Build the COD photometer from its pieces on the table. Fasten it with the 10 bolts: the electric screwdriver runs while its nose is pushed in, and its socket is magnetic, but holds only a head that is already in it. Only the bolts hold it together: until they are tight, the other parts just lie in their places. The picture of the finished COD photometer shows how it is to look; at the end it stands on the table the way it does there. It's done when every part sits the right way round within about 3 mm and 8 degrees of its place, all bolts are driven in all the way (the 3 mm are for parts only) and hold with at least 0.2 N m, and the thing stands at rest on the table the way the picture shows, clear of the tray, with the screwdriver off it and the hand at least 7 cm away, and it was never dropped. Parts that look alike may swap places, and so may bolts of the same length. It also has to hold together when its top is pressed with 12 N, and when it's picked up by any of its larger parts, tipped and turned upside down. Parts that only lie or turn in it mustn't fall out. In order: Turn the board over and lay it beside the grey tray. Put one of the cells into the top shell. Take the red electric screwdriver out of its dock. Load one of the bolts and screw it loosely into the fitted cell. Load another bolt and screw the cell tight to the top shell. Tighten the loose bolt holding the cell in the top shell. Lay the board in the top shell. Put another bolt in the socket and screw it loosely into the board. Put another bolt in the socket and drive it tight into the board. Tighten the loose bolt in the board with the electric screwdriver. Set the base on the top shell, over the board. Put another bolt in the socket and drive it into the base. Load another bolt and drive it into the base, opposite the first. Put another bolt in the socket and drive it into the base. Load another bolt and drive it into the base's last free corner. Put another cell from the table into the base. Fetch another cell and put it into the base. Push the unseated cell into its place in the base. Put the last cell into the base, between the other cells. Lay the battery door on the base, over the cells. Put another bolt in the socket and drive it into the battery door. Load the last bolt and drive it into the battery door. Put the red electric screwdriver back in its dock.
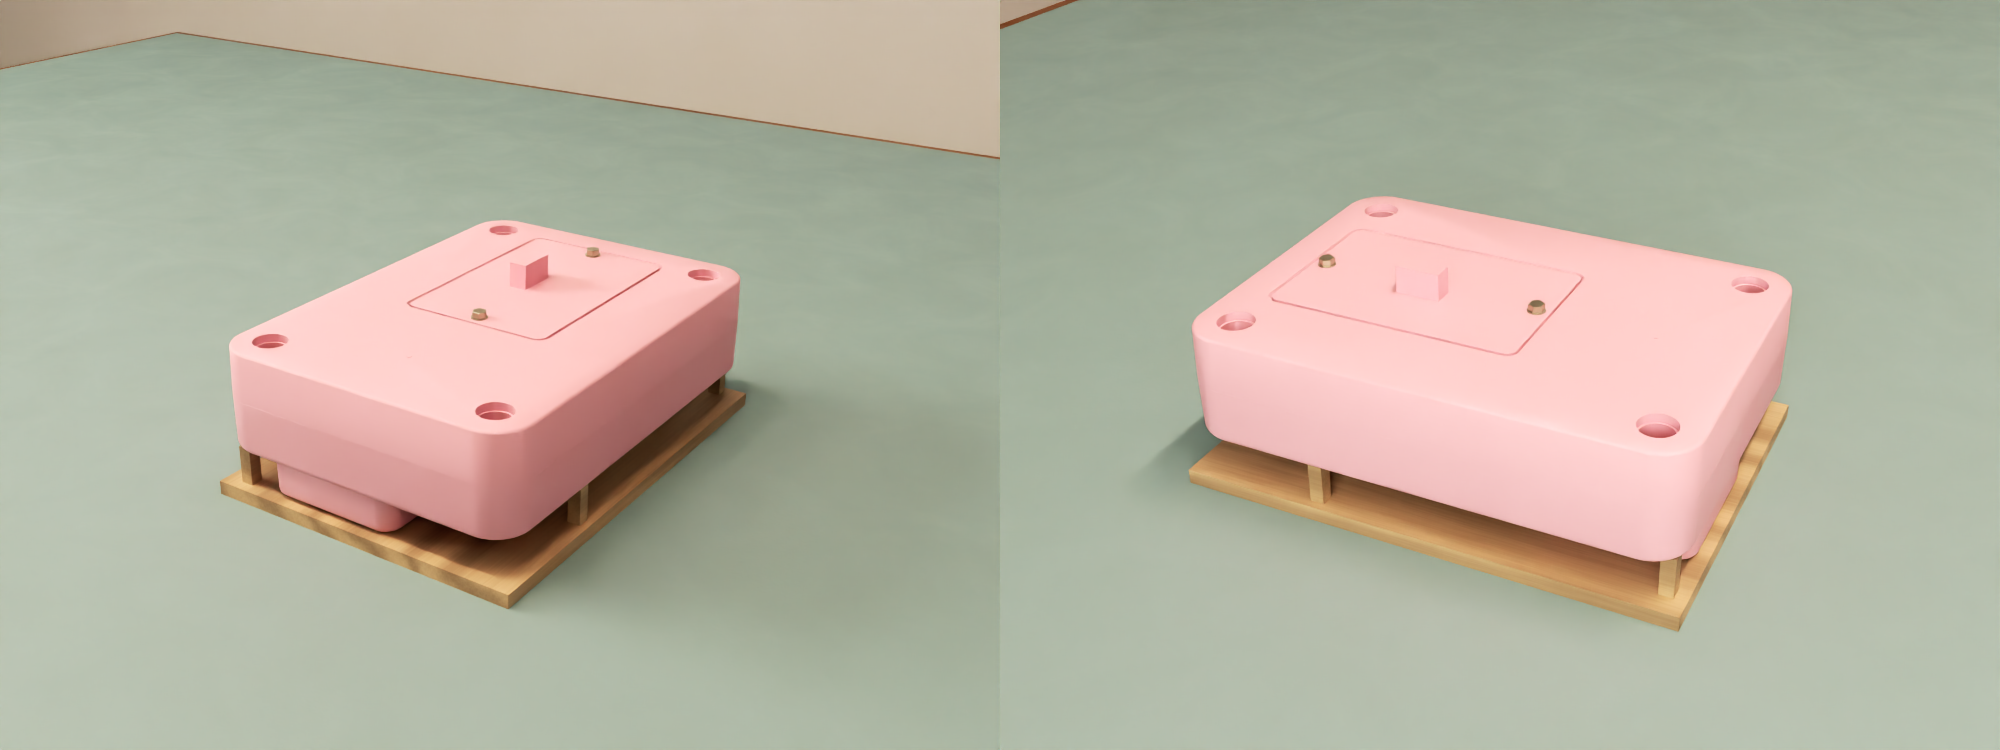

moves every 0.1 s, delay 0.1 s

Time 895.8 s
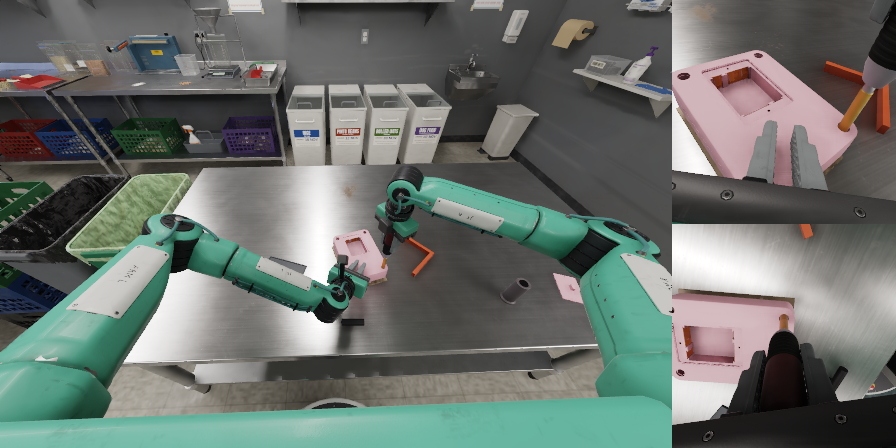C546 R539634357499600499553500415030e621584313 L521657358543540581588500453014e416591324

hold
hold
R500504499
hold
R500505499
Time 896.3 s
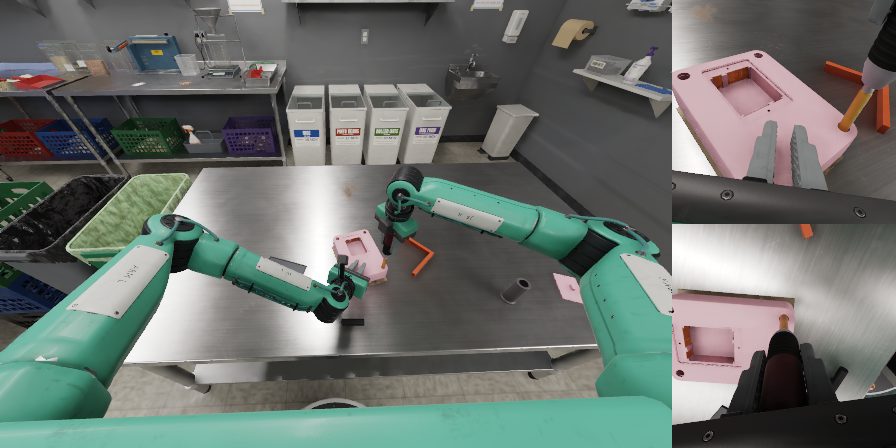C546 R539634357499600499553500415030e621584313 L521657358543540581588500453014e416591324

hold
hold
hold
hold
hold
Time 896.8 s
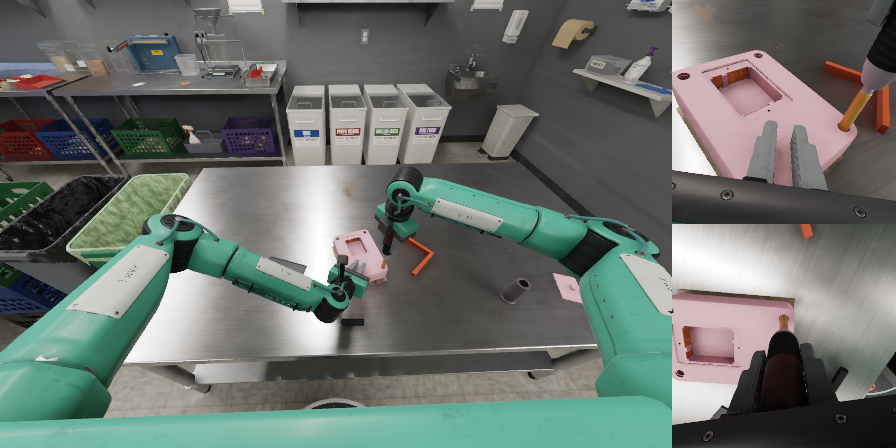C546 R539635357499600499553500415030e621585313 L521657358543540581588500453014e416591324

hold
hold
hold
R501505499
hold
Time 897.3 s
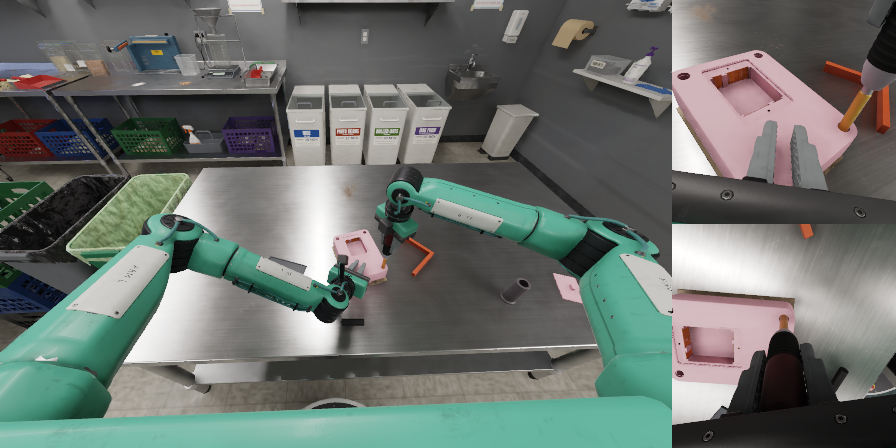C546 R539635357499600499553500415030e621585313 L521657358543540581588500453014e416591324

hold
R500504499
hold
R500505499
hold
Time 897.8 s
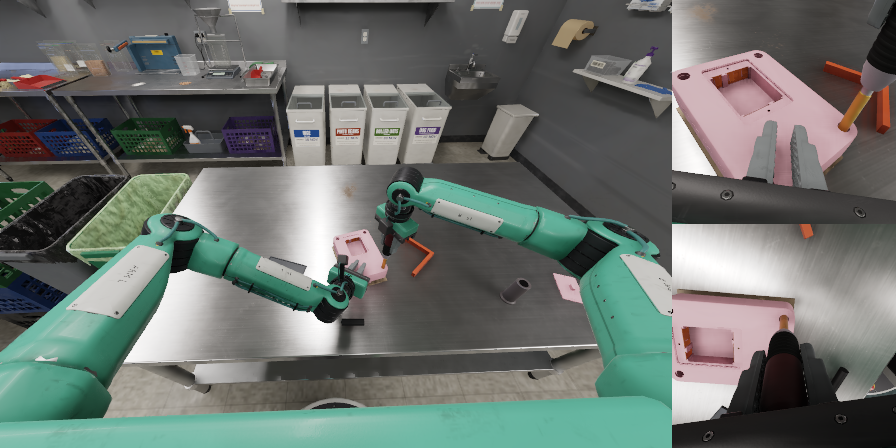C546 R539635357499600499553500415030e621585313 L521657358543540581588500453014e416591324

hold
hold
hold
hold
hold
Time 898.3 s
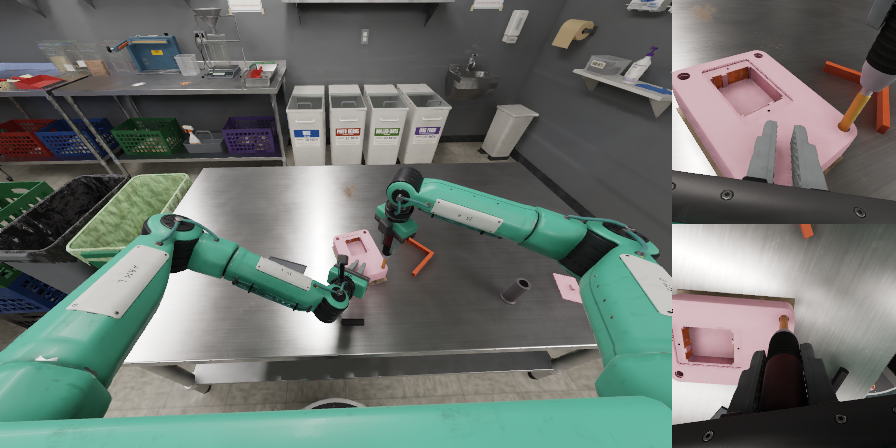C546 R539635357499600499553500415030e621585313 L521657358543540581588500453014e416591324

hold
hold
hold
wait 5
Re490540491
hold
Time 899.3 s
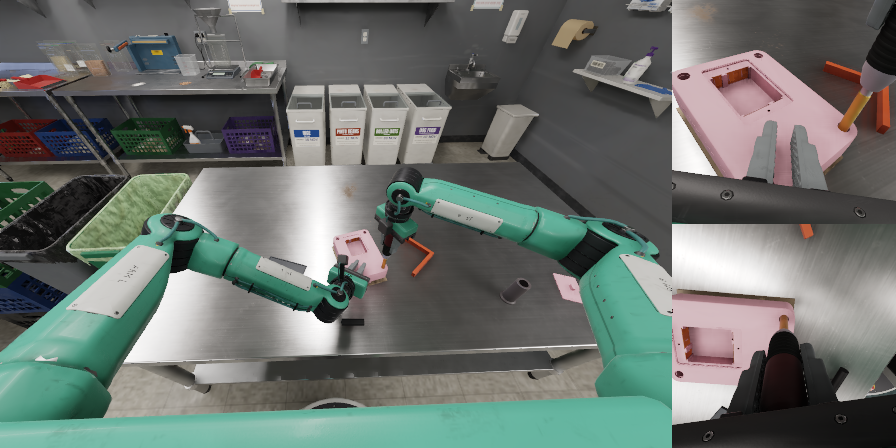C546 R539635357499600499553500415030e620590312 L521657358543540581588500453014e416591324

L500500500
R501503499 L500502500
R500502499 L500504499
R500501498 L499503499
R500500498 L499501499
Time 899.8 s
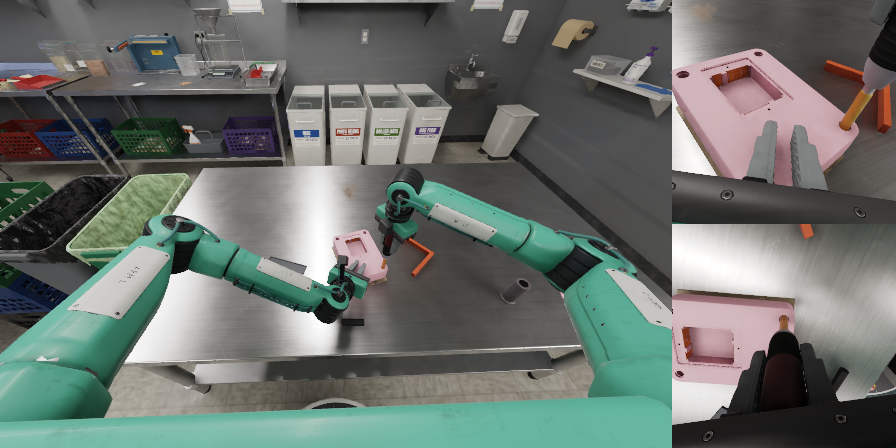C546 R539635357499600499553500415030e619594310 L521659358543540581588500453014e417592324

R501500498
R501498498
R501496498
R500493498
R500488499
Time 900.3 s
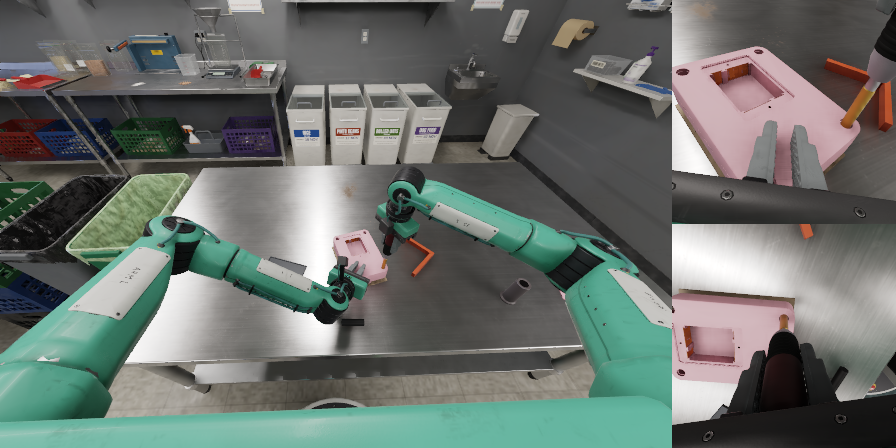C546 R540634356498600500553501415030e620594310 L520659357543540581588500453014e416592323

R500486499 L499499499
hold
R499497499
hold
R499498499
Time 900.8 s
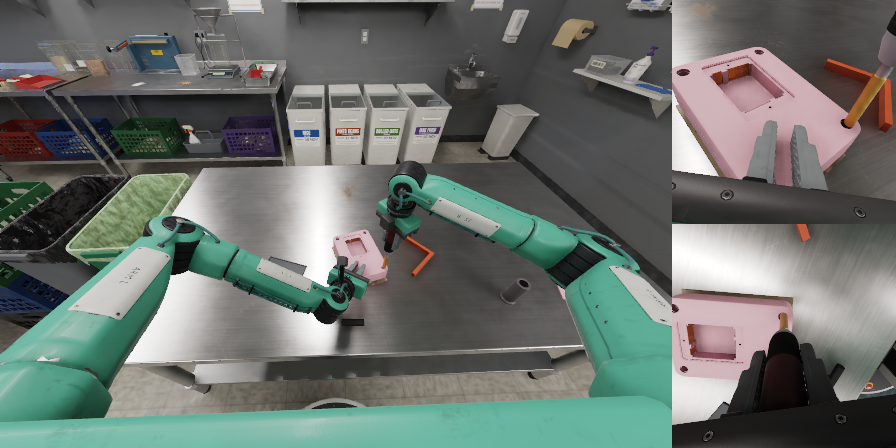C546 R540631356499600499553500415030e619593311 L520659358543540581588500453014e416592323

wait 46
R499492499 L498494497
R499482498e500490505 L496484493
R504474496e506482503 L494476490499500500505
R513474493e515474498 L492473487497500499500
R526479489e525474488 L492479483492501498516
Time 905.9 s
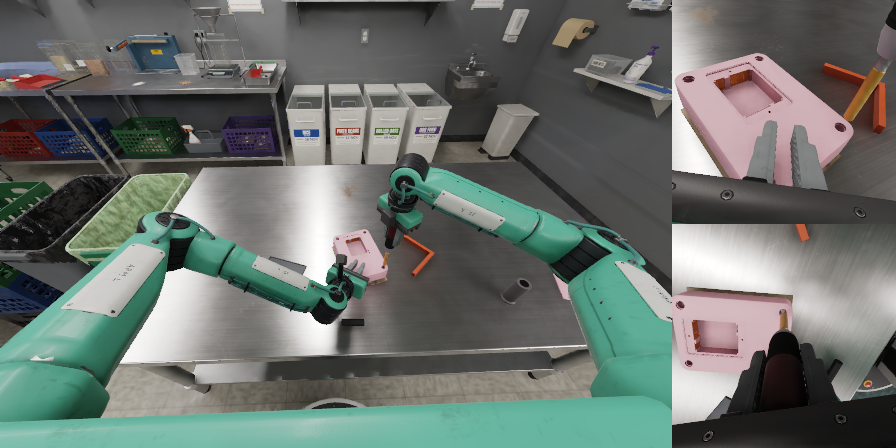C546 R541623355499600499553500415030e622585311 L519652355543541580588500453019e413587324

R540487485 L493493478485501496500
R546491483 L494503474480501494515
R547492481 L494508471477501494500
R545491481 L493508471476501495514
R545493481 L492507472476500496500
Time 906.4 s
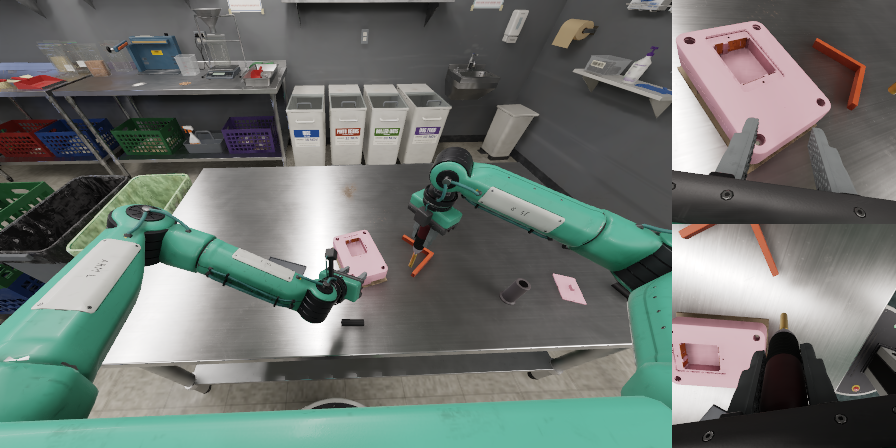C546 R562618348499600500553500415030e640579295 L515652343548560564587478455056e403583322

R546493482 L492507471476499496515
R547491482 L492508470476498497500
R541490484 L492509470475498498507
R530492486 L491509472475497499500
R517495491 L490508472475497500500
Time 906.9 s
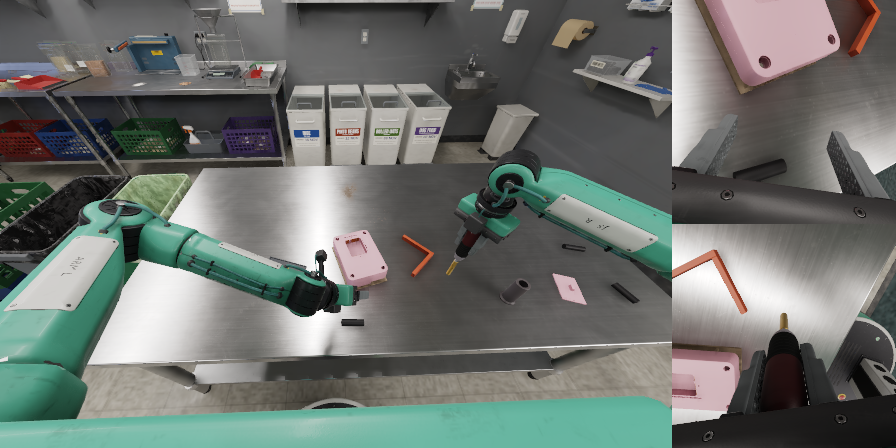C546 R585615340499600499553500415030e653572275 L511656328551579534586457473082e398577322

R507496496 L490507470475497501500
L491508472477497502500
L491512474480497503500
L493515481486498503500
L496516491493499501500
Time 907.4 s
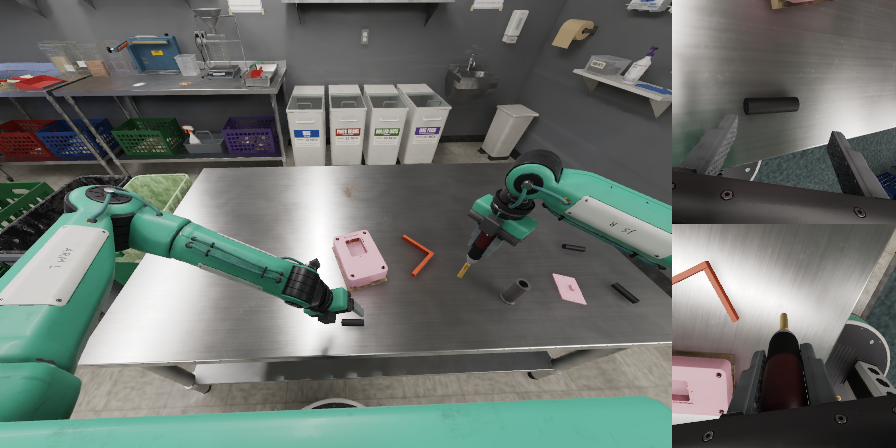C546 R589614338499600499553500415030e654572273 L507662314547588503588453497082e399572323

R499498499 L498514496
hold
L499501499
hold
hold
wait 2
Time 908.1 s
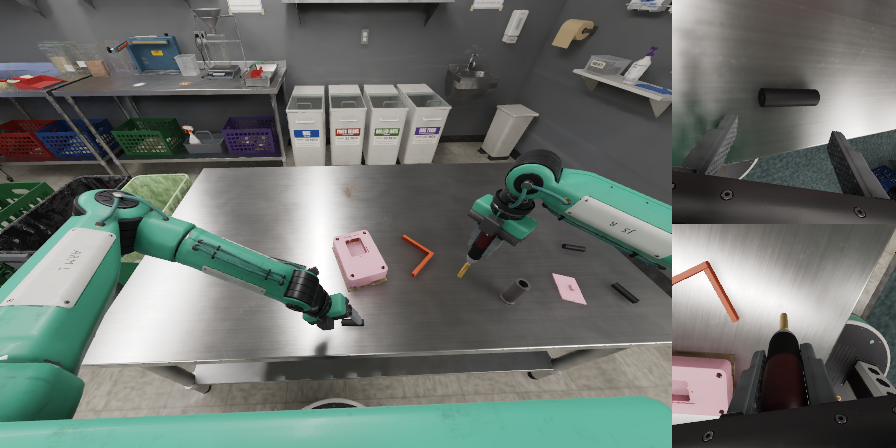C546 R589614338499600499553500415030e654572273 L507666313547588500588453499082e399575322

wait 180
L500499499500500501500
L502500500500500504500
L503501501500500508500
L504502502500500512500
L506503504500500515500
L507502504500501517500
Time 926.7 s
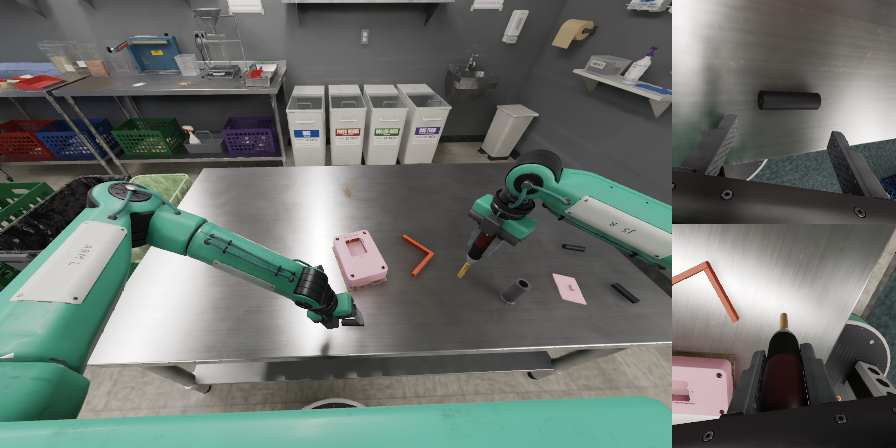C546 R589614338499600499553500415030e654572273 L508667314535594500594465499082e411570327

L506502504500501518500e548483512
Re500499501 L506502504501500518500
L507502504501500517500
L506503503500500513500
L503508501500500509500
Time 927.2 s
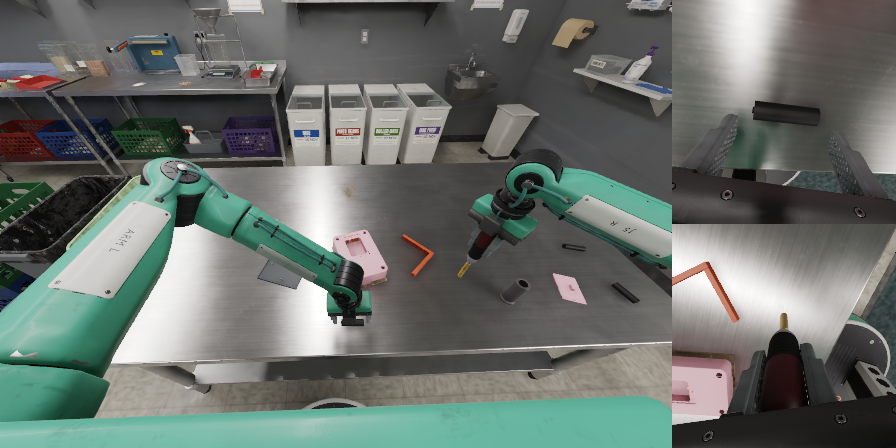C546 R589614338499600499553500415030e654571273 L512669317505600500600495498082e433564331

L500512500500500505500
L499514500
L499509500
L499503499
hold
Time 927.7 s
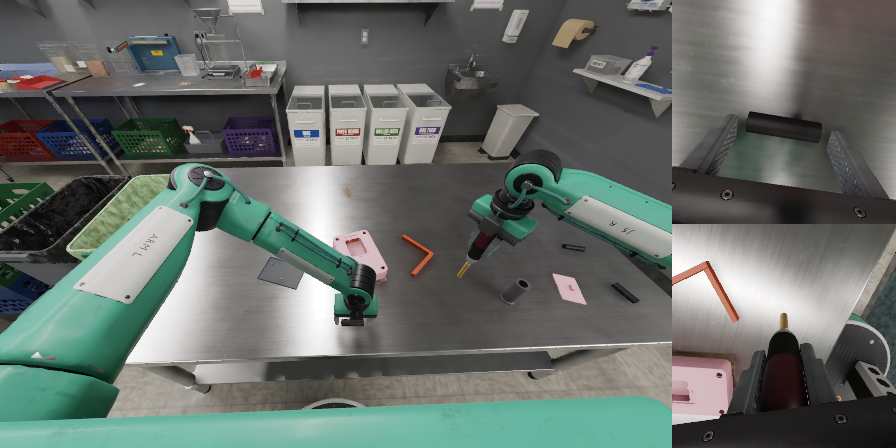C546 R588614338499600499553500415030e654571273 L513674317498600499600502498082e437568331

hold
L500499499501500500473
hold
L499499499500500500500
hold
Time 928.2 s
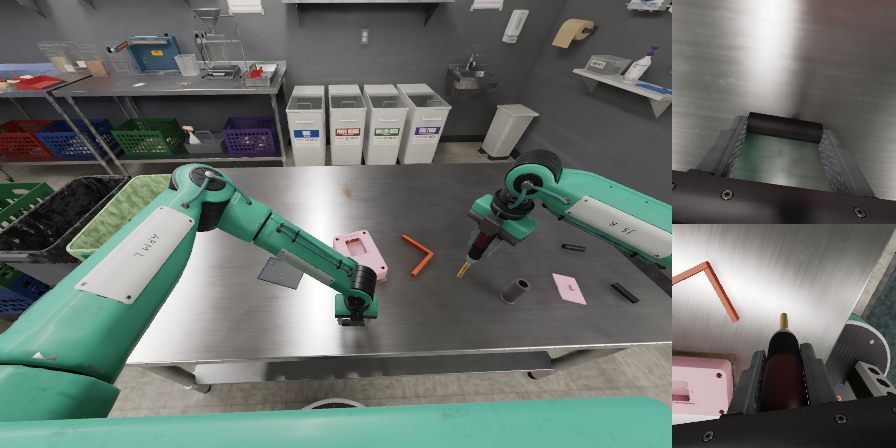C546 R589614338499600499553500415030e654571273 L513674317498600500600502498066e438568331

hold
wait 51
L499497499
L499488500
L499478502500498500500
L499473510500491500500
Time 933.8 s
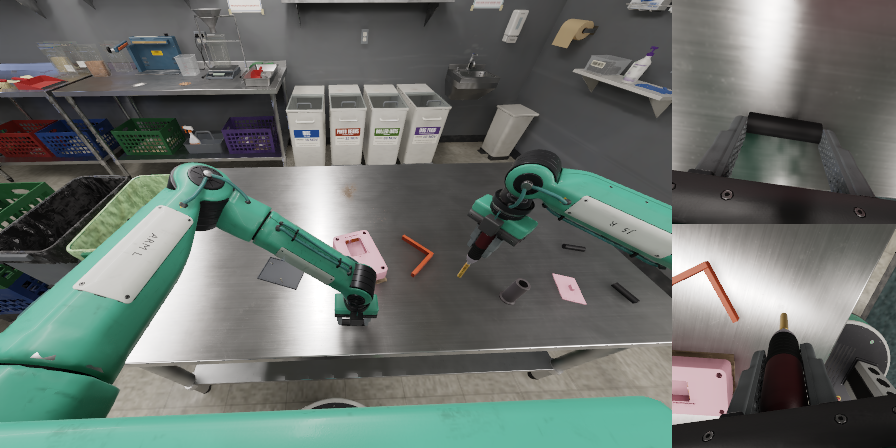C546 R588614338499600499553500415030e654571273 L513671317498600500600502498066e436565331

L500472519500483500500
L500477528500476500500e492488500
Re500501501 L499482532501472500500
L499484534501470499500e493494500
L499485533501470499500
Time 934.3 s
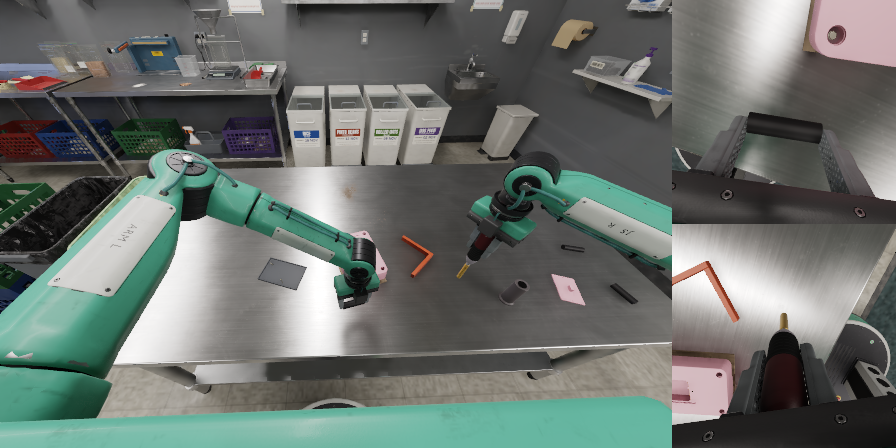C546 R589614338499600499553500415030e654571273 L513660330498600499593502536066e432559331

L499483534501470500500
L499487532500470500500
L500490532500470500500e502499500
L500493532501470500500
L500494534501470500500
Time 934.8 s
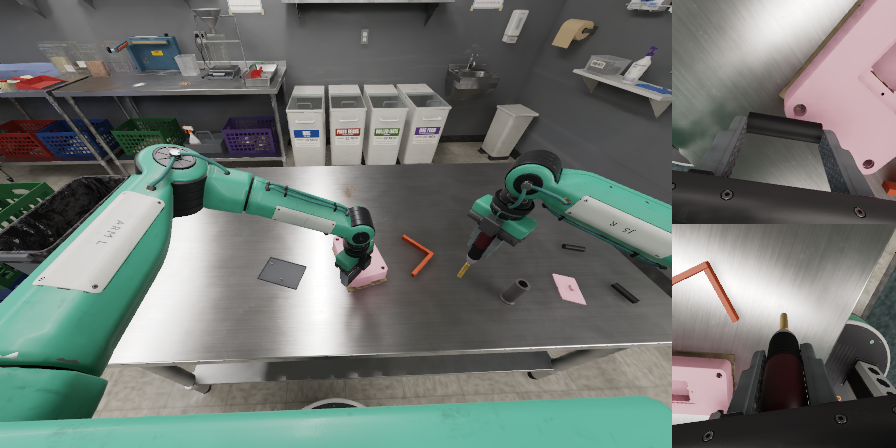C546 R589615338499600499553500415030e654571273 L513654348499600499561501580066e431558331

L499496534501470499500
L499496533501470499500e509504500
Re500503501 L501497532501470500500
L501496531500470500500e515504500
Re500507502 L500497530500471500500
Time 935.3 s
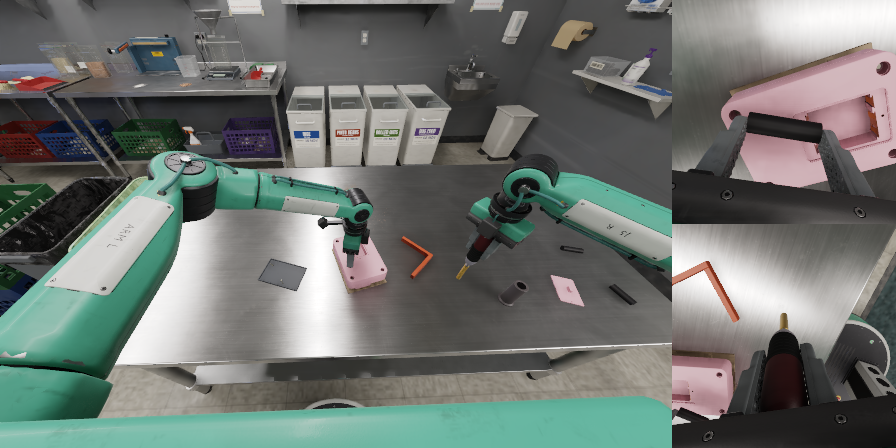C546 R589616338499600499553500415030e654572273 L514653366499600499510501600066e436562331

L500495530501473499500e514504500
Re500506502 L499505523501477500500
L499509515501486500500
L499518503e508514499
Re500500501 L498511499
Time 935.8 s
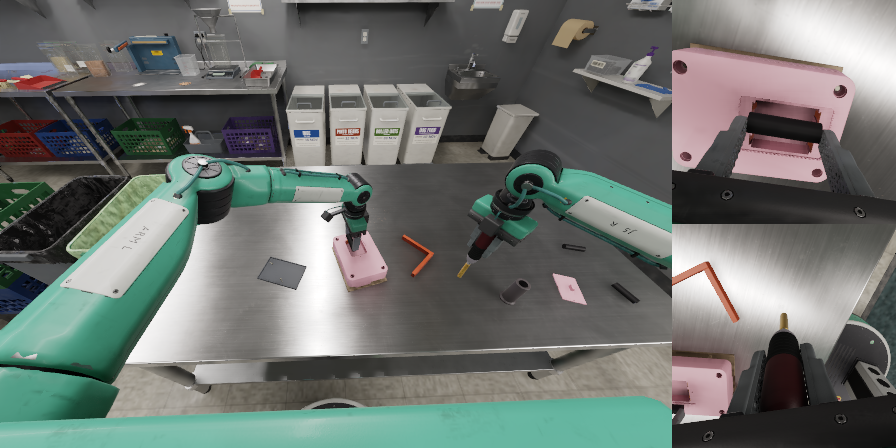C546 R589614338499600499553500415030e654571273 L514654377500600499471501596066e441564331

hold
hold
hold
L500499499
hold
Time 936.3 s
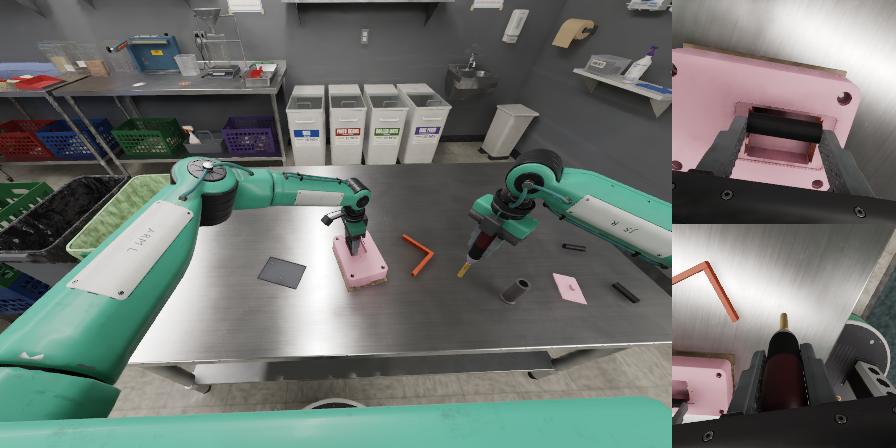C546 R589614338499600499553500415030e654571273 L513656377500600500472500596066e441564331

hold
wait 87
L499499499
L498502500499500499500
L498506500
L498509501499500499500
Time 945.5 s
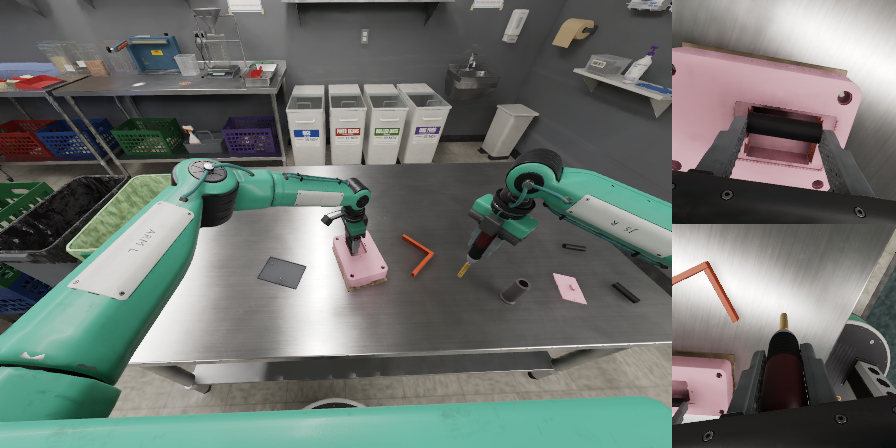C546 R588614338499600499553500415030e654571273 L513658378501600499472502596066e441566331

L499508501
L499508499
L499507499
L499505499
L499501499500500500514
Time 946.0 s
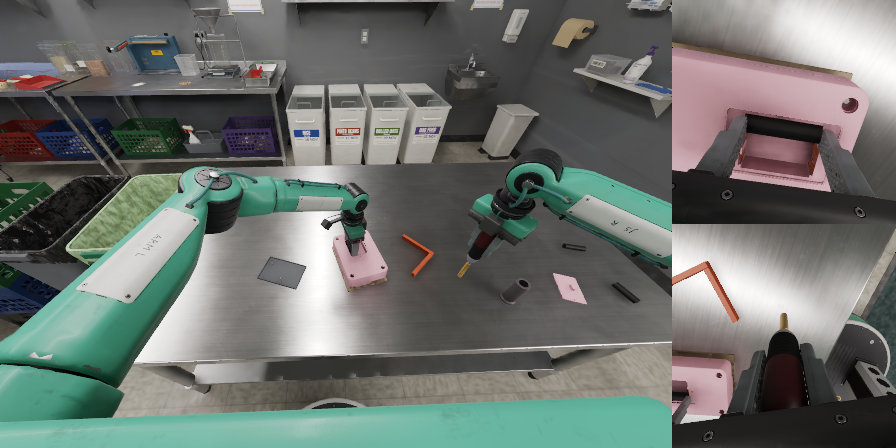C546 R588614338499600499553500415030e654571273 L513662378501600498472502596066e442569331

L499500499500500500509
hold
hold
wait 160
L498497499
L498488499
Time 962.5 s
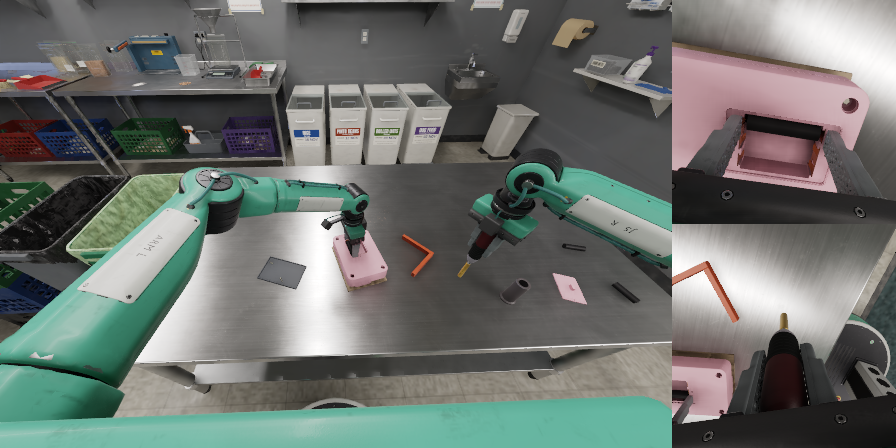C546 R588614338499600499553500415030e654571273 L514662378501600498472502596075e442569331

L498479500500498500504
L496475504500491500500
L494479508500483500500
L491488513500475500500e503495500
Re500501501 L490497517500469501500
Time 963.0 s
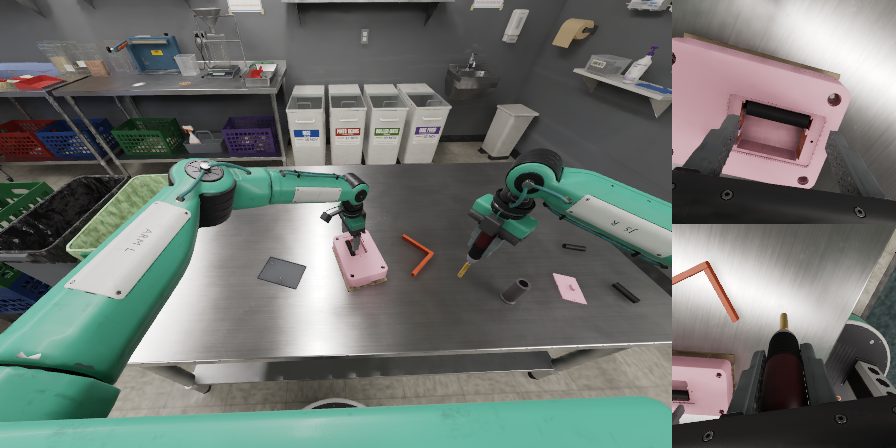C546 R588614338499600499553500415030e654570273 L512653381501600498456502590079e440564331

L490501518500465501500e509505500
Re499505502 L491503517501465500505
L491500518501465500500
L490500518501466500500
L488503517500466501500
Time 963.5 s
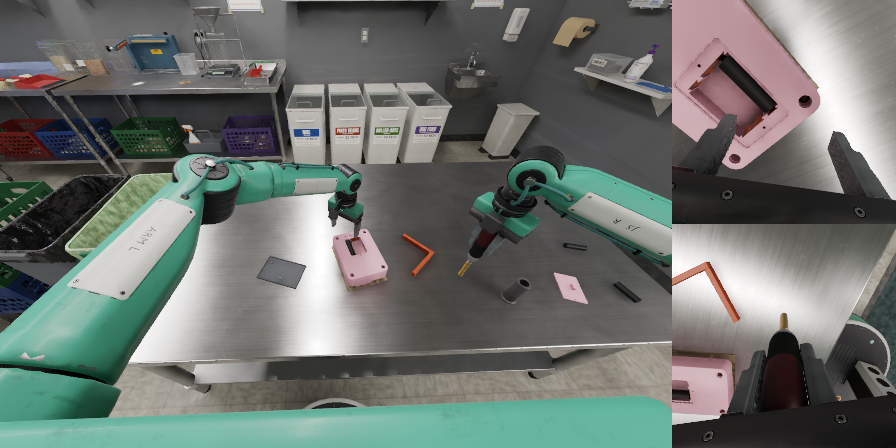C546 R588614338499600499553500415030e654571273 L507653391501600499412501547084e443565331

L488499520501465501500
L490499518501467500500
L490499516501470500500
L491499511500476500503
L494499507501484500500
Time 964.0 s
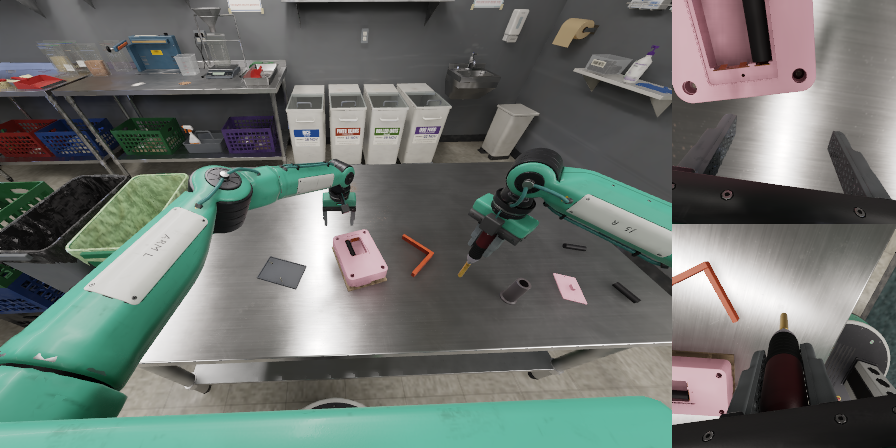C546 R588614338499600499553500415030e654571273 L502654401500600500401500490085e448569330

L497500503501493500495
hold
L499499498500500500500
hold
hold
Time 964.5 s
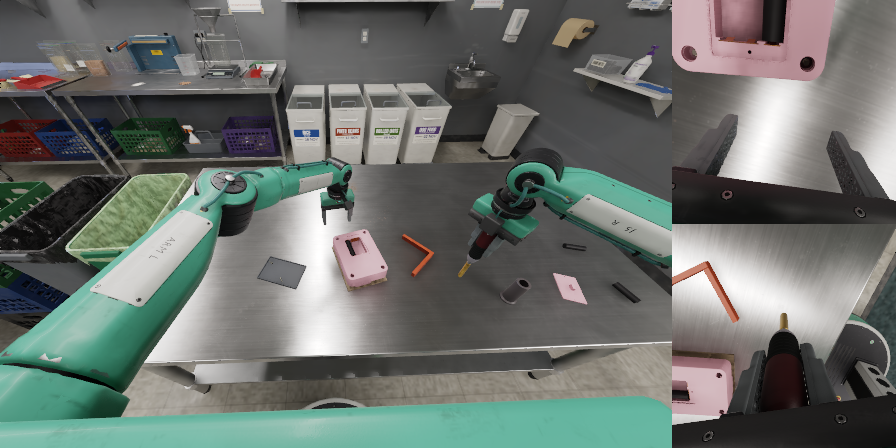C546 R589614338499600499553500415030e654571273 L501654402500600500402500480082e449570330

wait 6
B500499499
B501493497
B502483494
B502472491
B503463488
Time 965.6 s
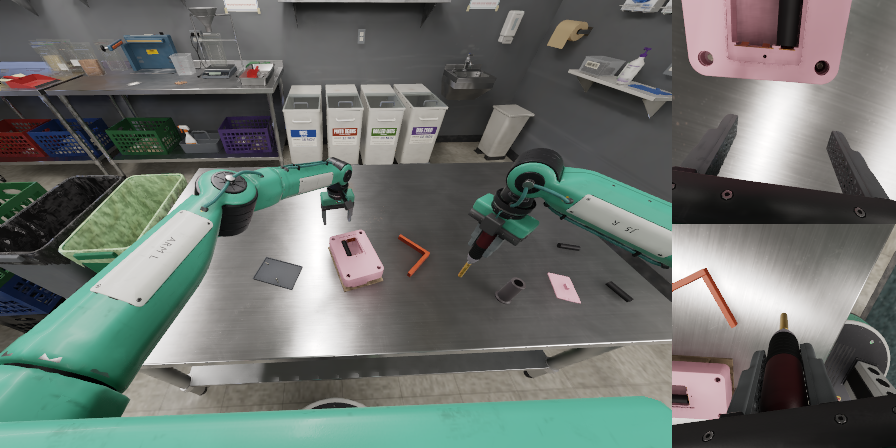C546 R589613338500600499553500415030e656571273 L502654402500600500402500480082e450570330

B503455485
B504448482
B504441480
B505437478
B505434477
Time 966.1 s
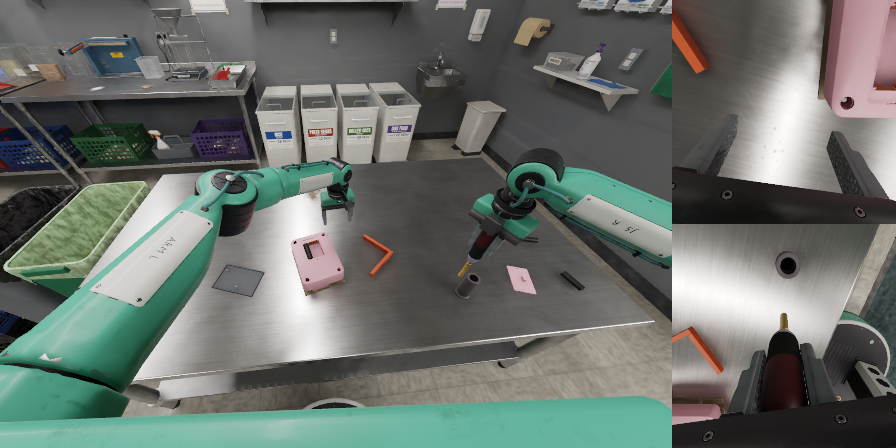C546 R589614338499600499553500415030e655570273 L502654402500600500402500480082e449570330

B505433476
B504433476
B504435477
B505438479
B505444481
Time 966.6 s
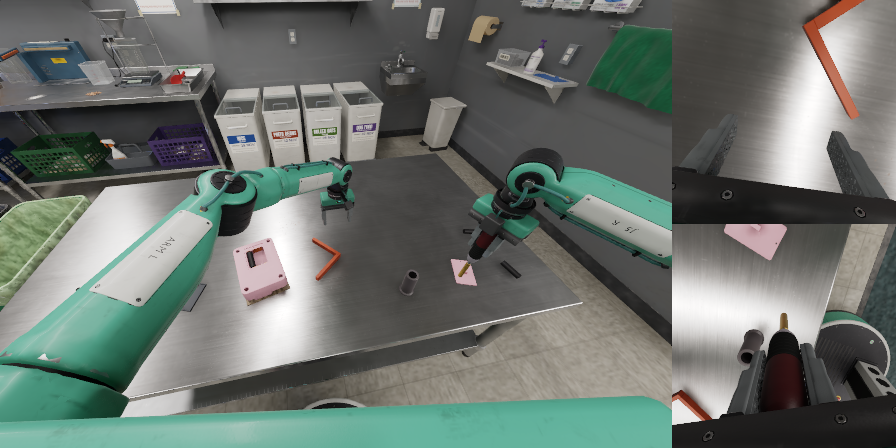C546 R588614338499600499553500415030e654571273 L501654402500600500402500480082e448570330

B504450482
B503458485
B502467488
B502476492
B501487495
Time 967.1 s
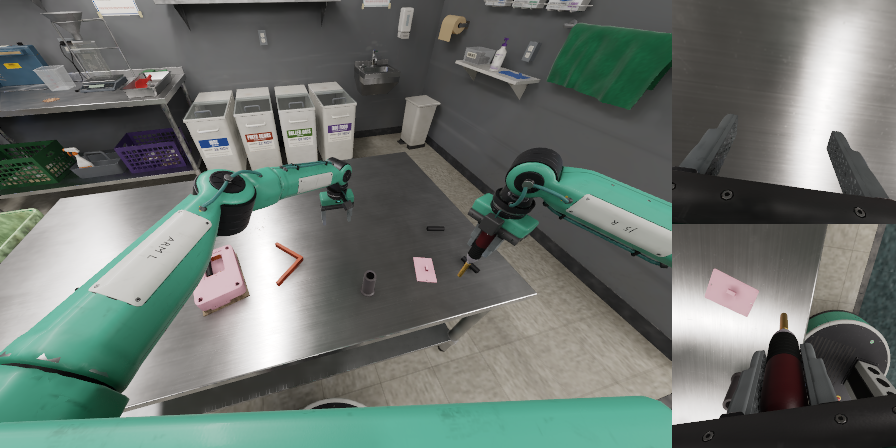C546 R588614338499600499553500415030e653571273 L500654402500600500402500480082e447570330

B501494498
B503492497
B506482493
B510470488
B513460484
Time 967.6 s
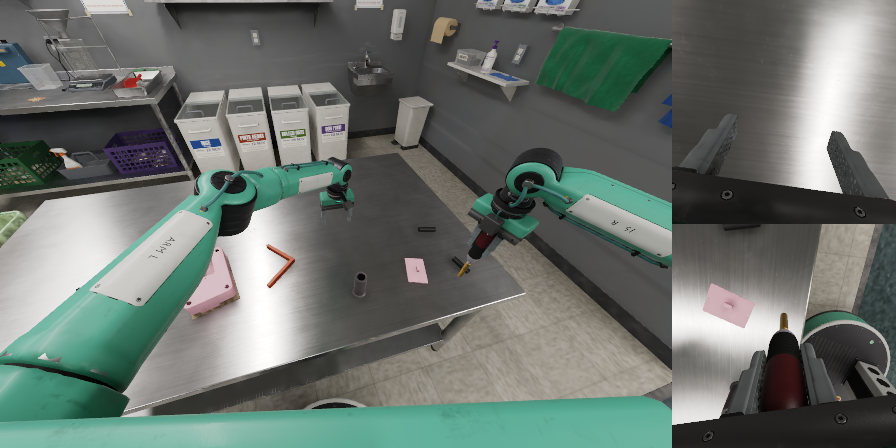C546 R589613338500600499553500415030e657571273 L502654403501600500402501480082e451570330

B516451481
B518444479
B519439477
B520436475
B521434474
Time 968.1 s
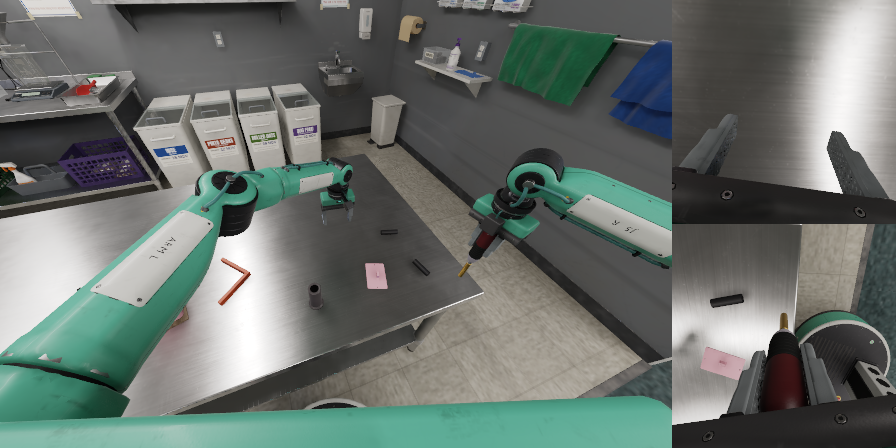C546 R589614338499600499553500415030e655570273 L502654402500600500402500480082e449570330

B521435474
B519437475
B518441477
B517448480
B515455482
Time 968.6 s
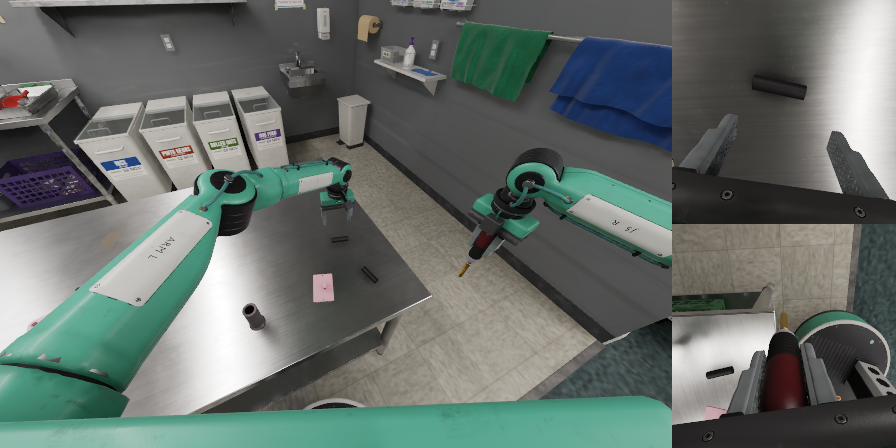C546 R588614338499600499553500415030e653570273 L501654402500600500402500480082e447570330

B512463485
B508474490
B505485494
hold
hold
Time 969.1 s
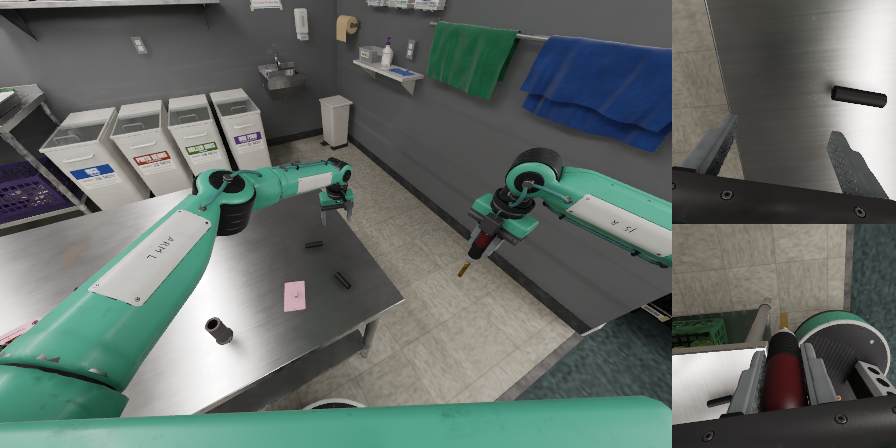C546 R588614338499600499553500415030e653571273 L500654402500600500402500480082e447569330

hold
hold
hold
hold
hold
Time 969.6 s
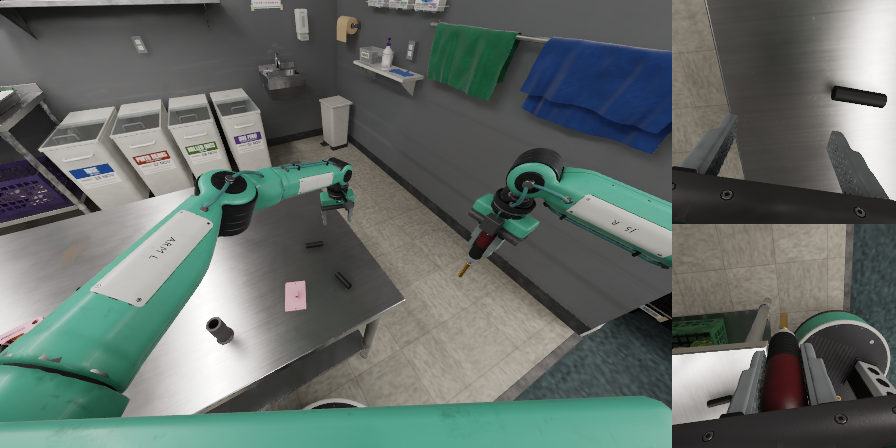C546 R588614338499600499553500415030e654571273 L501654402500600500402500480082e448570330

hold
hold
hold
hold
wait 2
L499501498
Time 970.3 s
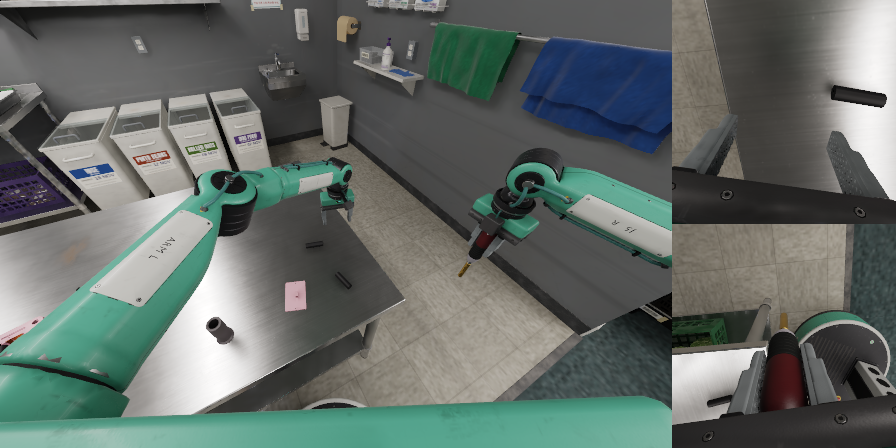C546 R588614338499600499553500415030e654571273 L501654402500600500402500480082e448570330

L501510496
L503520494
L502524496
L500521498
L499512499
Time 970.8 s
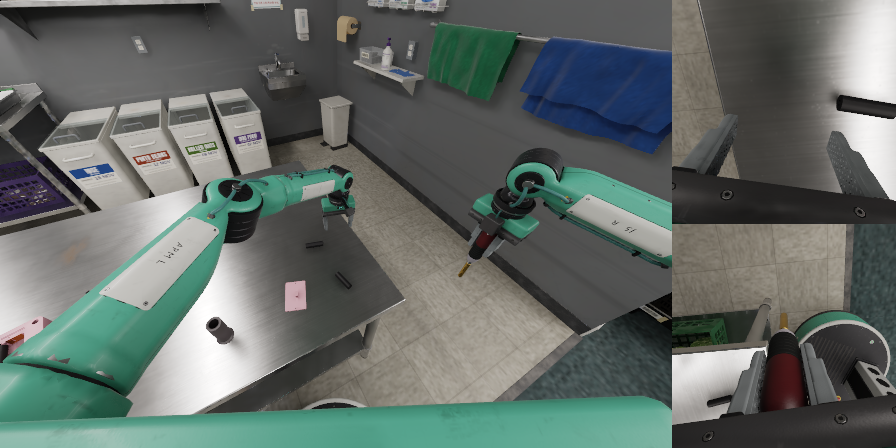C546 R589614338499600499553500415030e654571273 L502663401500600500402500480082e452577328

hold
hold
hold
hold
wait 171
L496499497
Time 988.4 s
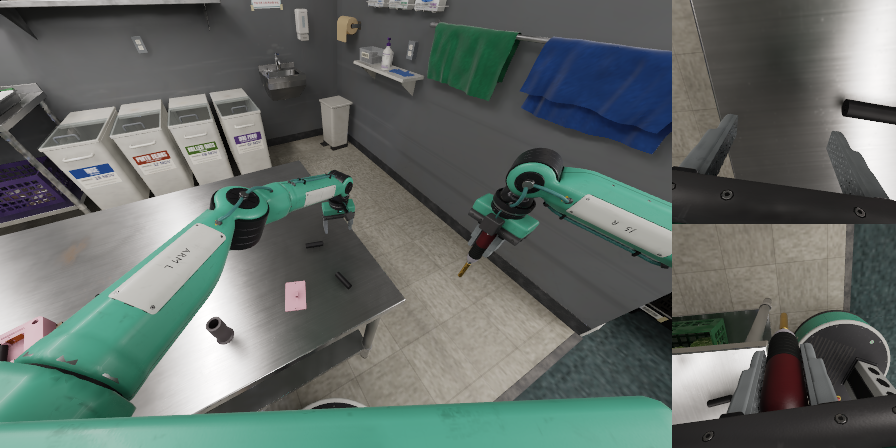C546 R588614338499600499553500415030e654571273 L502665402500600500402500480082e453578328

L488500494
L478501490
L469503486500500499500e462490505
L463505483
L462505481
